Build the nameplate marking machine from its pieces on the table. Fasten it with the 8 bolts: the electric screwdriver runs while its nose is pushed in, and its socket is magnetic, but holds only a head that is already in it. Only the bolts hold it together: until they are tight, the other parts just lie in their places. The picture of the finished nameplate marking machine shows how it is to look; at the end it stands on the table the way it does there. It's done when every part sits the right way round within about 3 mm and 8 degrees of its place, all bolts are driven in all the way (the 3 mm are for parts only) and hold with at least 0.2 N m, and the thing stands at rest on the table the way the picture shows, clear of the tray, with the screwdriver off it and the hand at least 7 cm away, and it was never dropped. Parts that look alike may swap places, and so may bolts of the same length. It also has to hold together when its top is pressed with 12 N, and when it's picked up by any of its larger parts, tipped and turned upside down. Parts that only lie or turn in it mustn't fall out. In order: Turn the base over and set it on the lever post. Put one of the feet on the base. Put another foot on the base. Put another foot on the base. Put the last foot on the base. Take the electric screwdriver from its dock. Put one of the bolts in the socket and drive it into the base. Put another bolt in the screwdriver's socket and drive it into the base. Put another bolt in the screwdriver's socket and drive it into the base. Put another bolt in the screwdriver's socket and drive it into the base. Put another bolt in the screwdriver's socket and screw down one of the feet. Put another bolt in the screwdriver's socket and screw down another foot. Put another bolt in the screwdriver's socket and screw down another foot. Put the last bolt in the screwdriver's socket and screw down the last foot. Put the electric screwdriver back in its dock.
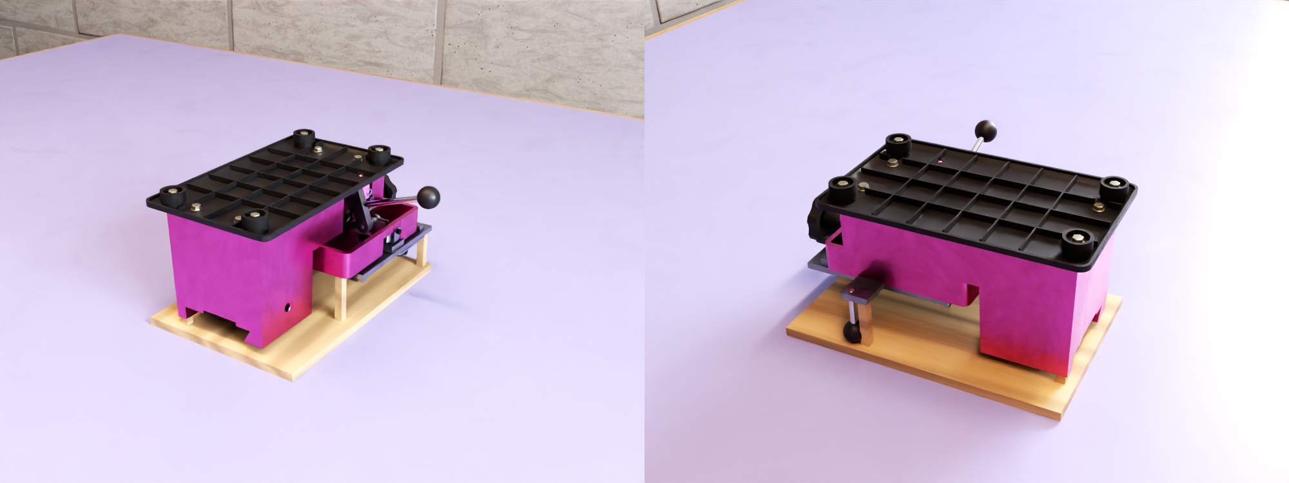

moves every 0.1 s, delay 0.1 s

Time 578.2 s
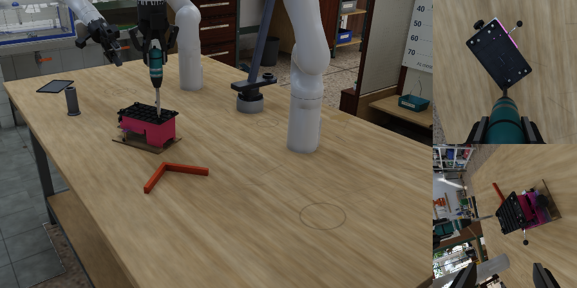C527 R416590583554547430496584554062e411489676 L456577524498600500592502540037e532474527

R498487500514519482500e525483489
R497486500514519482500e529481480
R497485499514519481500e531481475
R497486499513520481500e530484476
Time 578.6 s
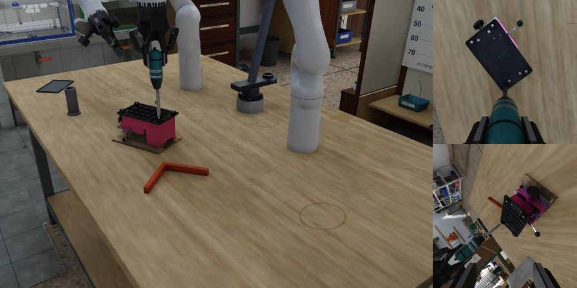C527 R415585584547548426535567566062e423481668 L456578524498600500592501540037e532474527

R498486499511520481500e529487478
R498486500510519481500e527489481
R498487500509518482500e524491484
R497488499509518482500e523492487
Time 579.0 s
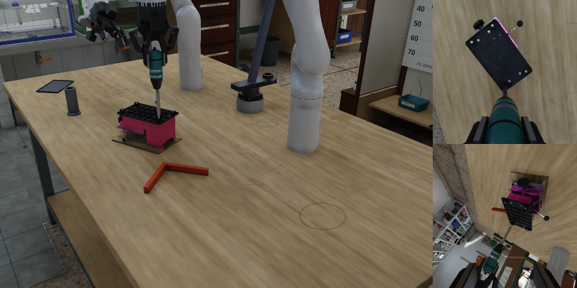C527 R414579584539549422569541559062e434476660 L456578524498600500592501540037e532474527

R498488499508517482500e521494489
R498488500507517482500e520494491
R498489500506515484500
R498491500505512487500
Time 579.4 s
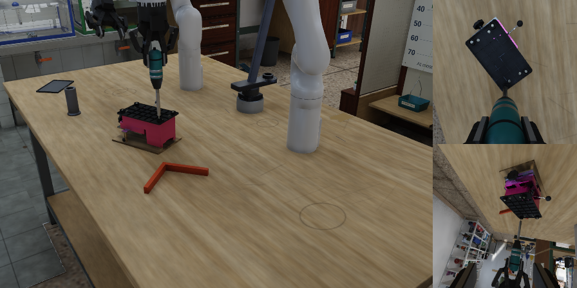C527 R414574584531549418590513542062e443474657 L456578524498600500592501540037e532474527

R499494500503508492500
R500497500502504495500
R500499500501502497500
hold
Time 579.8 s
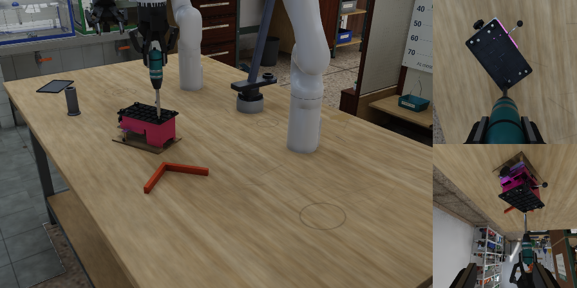C527 R414572584528549418595500532062e446473657 L456578524498600500592501540037e532474527

hold
hold
hold
hold
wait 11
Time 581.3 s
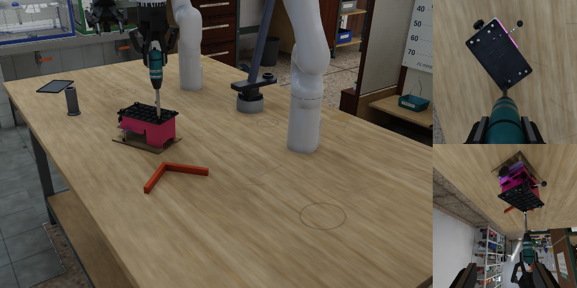C527 R414572584528549417595500532062e445473658 L456578524498600500592501540037e532474527

hold
hold
hold
hold
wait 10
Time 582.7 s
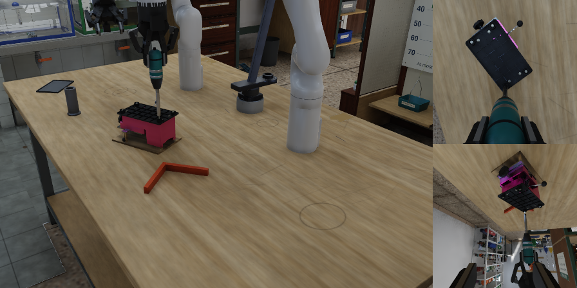C527 R414572584528549417595500532062e445473658 L456578524498600500592501540037e532474527

hold
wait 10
L500500500
L501501500
L501502500
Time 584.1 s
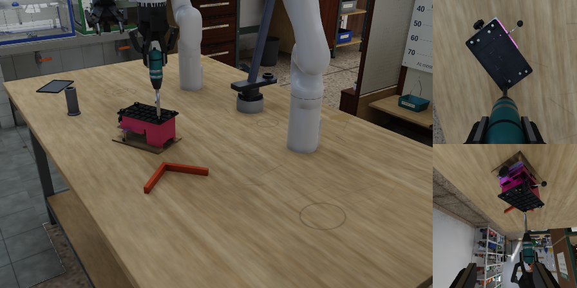C527 R414572584528549417595500532062e445473657 L456578524498600500592501540037e532474527

hold
L499500500
L499501500
L500501500
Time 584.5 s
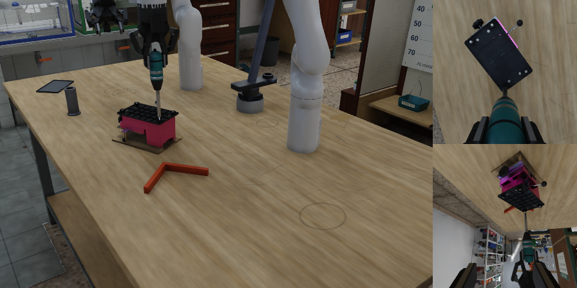C527 R414572584528549417595500532062e445473657 L456579524498600500592501540037e532474527

L500501500
L500500500
L500500500
hold
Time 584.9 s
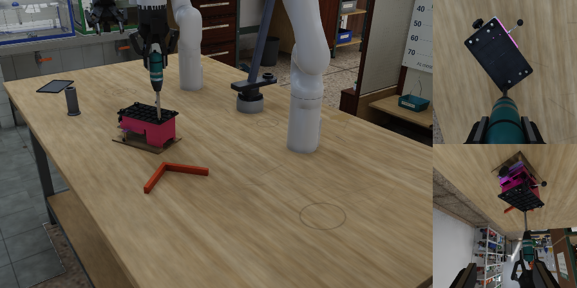C527 R414572584528549417595500532062e445473658 L456580524498600500592501540037e532474527

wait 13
L501500500
hold
hold
L500500500
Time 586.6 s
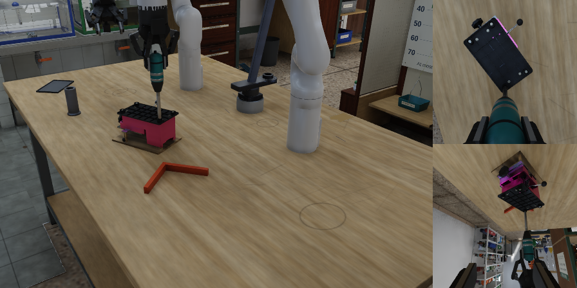C527 R414572584528549417595500532062e445473658 L457580524498600500592501540037e532474527

L500501500
L500501500
L500501500
hold
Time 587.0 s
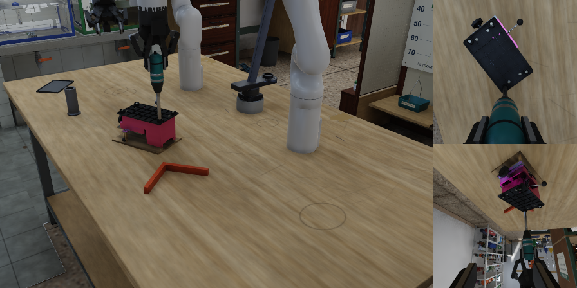C527 R414572584528549417595500532062e445473658 L456580524498600500592501540037e532474527

hold
hold
hold
hold
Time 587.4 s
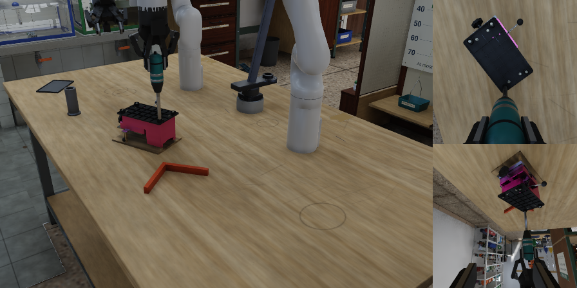C527 R414572584528549417595500532062e445473658 L456580524498600500592501540037e532474527

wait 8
L500501500
L500503500
L500505500
L500506500
L500506500
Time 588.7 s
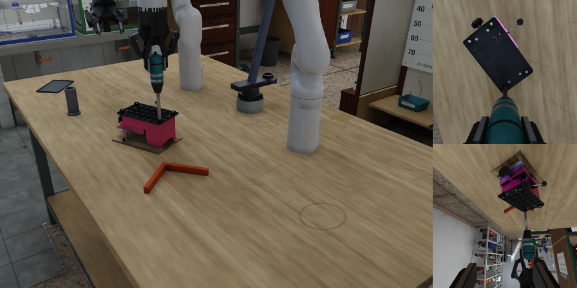C527 R414572584528549417595500532062e445473658 L456581524498600500592501540037e532475527

L500506500
hold
hold
hold
